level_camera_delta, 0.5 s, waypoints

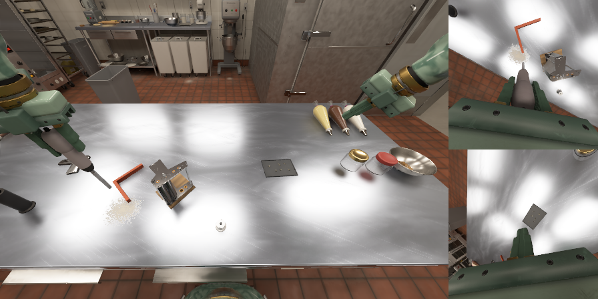R 389 264 404, -32 88 34, 65 47 -60, 0. L -363 248 242, 0 100 0, 94 0 33, 34. Base. Head 0 46. Camera 575, 0 72 69, 100 0 0

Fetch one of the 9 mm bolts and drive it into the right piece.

R487543503484530505501 L500499500500500500490 E500500
